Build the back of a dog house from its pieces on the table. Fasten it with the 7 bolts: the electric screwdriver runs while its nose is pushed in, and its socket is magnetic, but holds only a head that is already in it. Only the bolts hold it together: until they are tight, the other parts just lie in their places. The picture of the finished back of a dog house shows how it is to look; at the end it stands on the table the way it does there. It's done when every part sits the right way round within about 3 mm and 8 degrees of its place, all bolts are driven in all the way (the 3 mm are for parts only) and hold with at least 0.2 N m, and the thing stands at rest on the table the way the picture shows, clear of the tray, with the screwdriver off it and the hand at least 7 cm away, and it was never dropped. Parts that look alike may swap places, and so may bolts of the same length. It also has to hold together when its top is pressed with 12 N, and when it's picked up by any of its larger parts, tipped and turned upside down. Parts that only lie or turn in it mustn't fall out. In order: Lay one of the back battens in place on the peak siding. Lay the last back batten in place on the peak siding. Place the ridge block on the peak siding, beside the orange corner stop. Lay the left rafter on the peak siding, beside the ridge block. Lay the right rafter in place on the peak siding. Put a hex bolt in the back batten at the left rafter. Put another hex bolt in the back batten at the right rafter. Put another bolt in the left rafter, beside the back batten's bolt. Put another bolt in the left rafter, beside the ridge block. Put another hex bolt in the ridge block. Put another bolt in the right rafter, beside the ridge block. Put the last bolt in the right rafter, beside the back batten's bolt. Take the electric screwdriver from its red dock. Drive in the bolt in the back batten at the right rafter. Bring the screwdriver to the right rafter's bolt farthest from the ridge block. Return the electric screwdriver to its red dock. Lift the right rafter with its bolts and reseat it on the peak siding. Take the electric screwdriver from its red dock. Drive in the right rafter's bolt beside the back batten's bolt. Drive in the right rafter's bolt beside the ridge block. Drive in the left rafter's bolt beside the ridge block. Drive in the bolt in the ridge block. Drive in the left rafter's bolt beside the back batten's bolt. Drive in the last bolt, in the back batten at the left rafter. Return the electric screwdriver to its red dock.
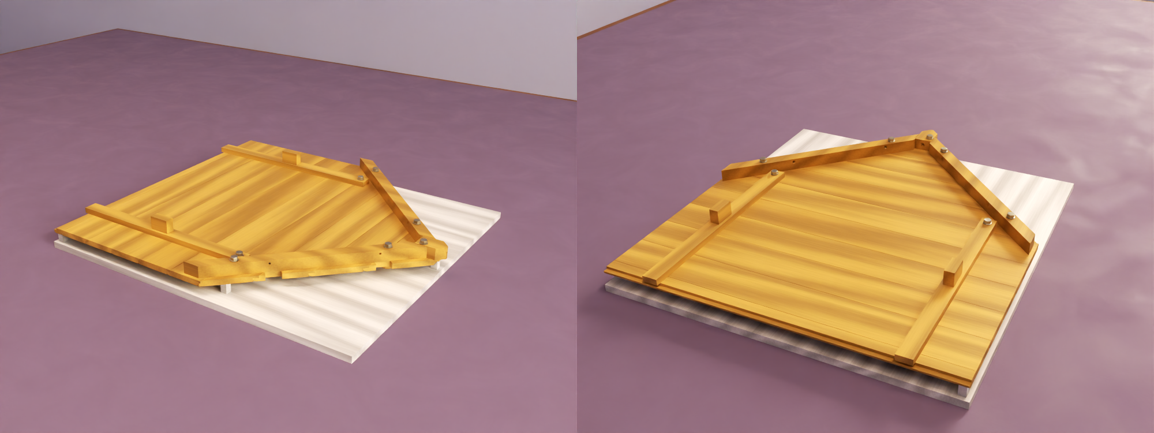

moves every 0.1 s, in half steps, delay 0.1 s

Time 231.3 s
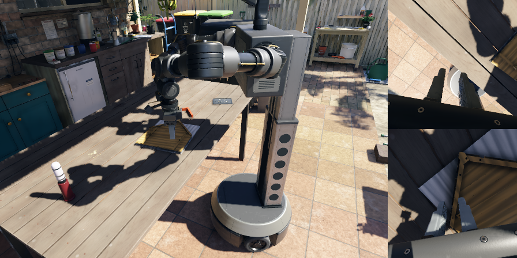C531 R447661581499600500575500434022e473568630 L470631460500600500498500600025e504541414

R530440528500444498500e510436532
R526438530500444498500e512422528
R524440530502446500500
R522438528500446500500
R522442528500448498500
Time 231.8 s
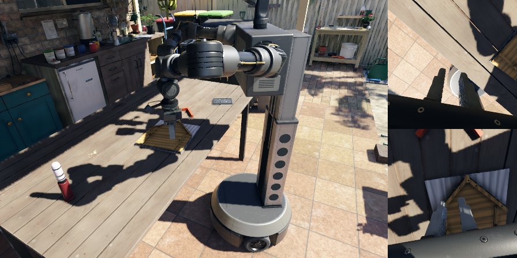C531 R454645588499600500598500478022e476550639 L470631460500600500498500600025e504540414

R518446528500452498500
R514456522500462500500e518460520
R512470514500474500500
R508482510502484500500
hold
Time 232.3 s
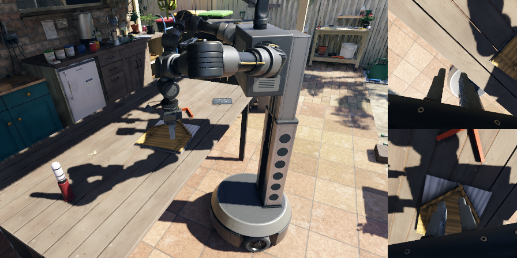C531 R459632594500600499599500517022e481540646 L470631460500600500498500600025e504541414

hold
hold
hold
hold
hold
L500500502 B500500497
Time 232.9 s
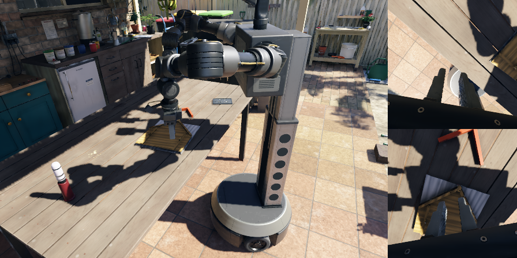C531 R459631595500600500598500520022e481539646 L470631460500600500498500600025e504541414

R504500508500502500500 L494500508 B500500488
R510500524500506500500 L484500522500504500500 B500500475
R516500542498508500500 L476498538500508500500 B500500462
R520502552498510500500 L472498550498512500500 B500500451
R524502550498510500500 L474498552498512500500 B500500442
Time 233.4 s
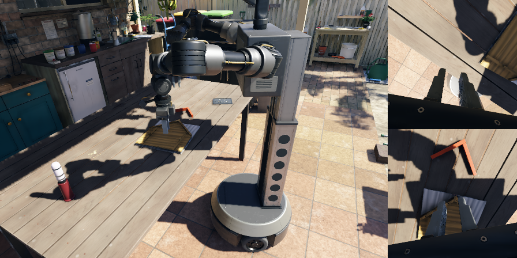C531 R466631610500600500600500507022e490539657 L460631475500600501510499600025e493540423

R526500540500510500500 L480498548500510500500 B500500435
R526498530500508500500 L486498538500508500500 B500500428
R522498522500506500500 L492500530500506500500 B500500425
R518500518500506500500 L496500524500504500500 B500500423
R514500512 L498500518500504500500 B500500422
